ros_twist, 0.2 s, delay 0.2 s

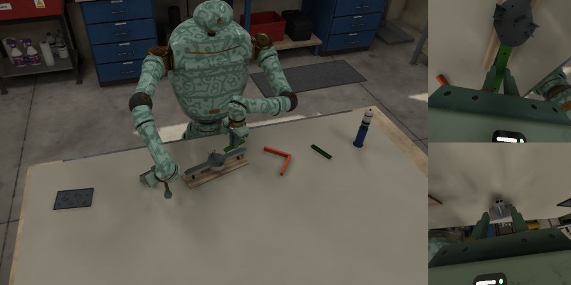R 511 -359 54, -59 -25 -77, 39 -92 0, 45. L 455 6 113, -3 -3 -100, -92 -39 4, 17. Base. Camera 1555 -384 1159, -72 20 -66, 26 96 0

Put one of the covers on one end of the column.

right_twist: {linear: {x: 0.000, y: 0.000, z: 0.000}, angular: {x: 0.00, y: 0.00, z: 0.00}}
right_gripper: {position: 0.045}
left_twist: {linear: {x: -0.004, y: 0.001, z: -0.040}, angular: {x: 0.01, y: -0.01, z: -0.04}}
left_gripper: {position: 0.000}
cmd_vel: {linear: {x: 0.000, y: 0.000}, angular: {z: 0.00}}
